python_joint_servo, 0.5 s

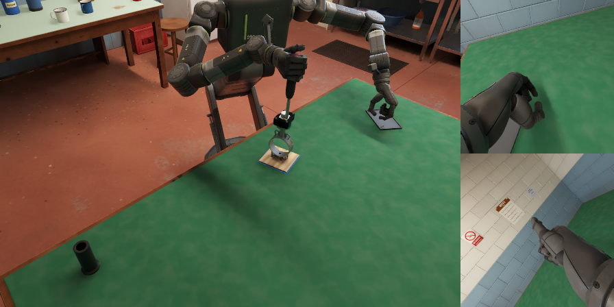R joints 65 31 -51 110 0 -51 144, 617 -44 401, 58 81 3, 81 -58 10, 0, tips 66 95 80, 22 38 67, 5 35 63, -11 34 63, -29 46 73. L joints 55 70 -64 103 54 -44 75, 535 334 70, 14 -43 -89, -91 -41 5, 4, tips 18 -33 107, 18 -61 108, 6 -44 74, -10 -40 66, -21 -39 60. Torso joints 247. Base. Camera 1429 -578 835, -73 24 -64, 31 95 0
right.servo_j([1.137, 0.547, -0.889, 1.922, -0.005, -0.898, 2.513])
right.gripper.move(0.000)
right.move_thumb(0.066, 0.095, 0.080)
right.move_index(0.022, 0.038, 0.067)
right.move_middle(0.005, 0.035, 0.063)
right.move_ring(-0.011, 0.034, 0.063)
right.move_little(-0.029, 0.046, 0.073)
left.servo_j([0.965, 1.219, -1.111, 1.794, 0.939, -0.768, 1.308])
left.gripper.move(0.004)
left.move_thumb(0.018, -0.033, 0.107)
left.move_index(0.018, -0.061, 0.108)
left.move_middle(0.006, -0.044, 0.074)
left.move_ring(-0.010, -0.040, 0.066)
left.move_little(-0.021, -0.039, 0.060)
torso.move(0.247)
base.move(0.000, 0.000, 0.000)

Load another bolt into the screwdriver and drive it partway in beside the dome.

right.servo_j([1.129, 0.547, -0.886, 1.922, -0.010, -0.894, 2.519])
right.move_thumb(0.064, 0.096, 0.080)
right.move_index(0.022, 0.041, 0.064)
right.move_middle(0.005, 0.038, 0.059)
right.move_ring(-0.012, 0.037, 0.060)
right.move_little(-0.029, 0.046, 0.072)
left.servo_j([0.958, 1.233, -1.173, 1.790, 0.696, -0.923, 1.368])
left.move_index(0.018, -0.060, 0.108)
